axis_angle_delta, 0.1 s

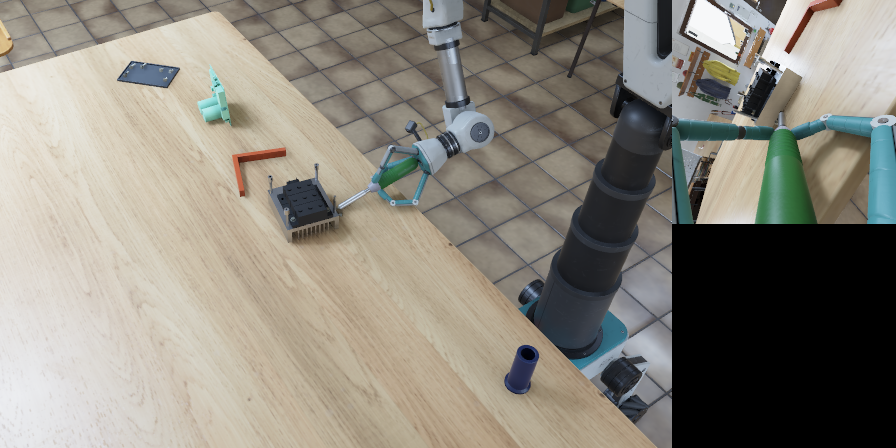R 392 -370 27, 94 -13 -32, -31 5 -95, 21, tips 0 -18 165, 14 7 165, -15 8 165. Base. Camera 1102 575 1141, -38 -58 -72, -84 54 1

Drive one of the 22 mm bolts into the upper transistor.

position: 0.2 0.0 0.0; rotation: 0.14 0.99 0.06 0.4; gripper: 0.7; thumb: 0.0 1.9 -1.1; index: -1.2 -0.8 -0.6; middle: 2.2 -1.7 -1.9
base: 0.0 0.0 0.0
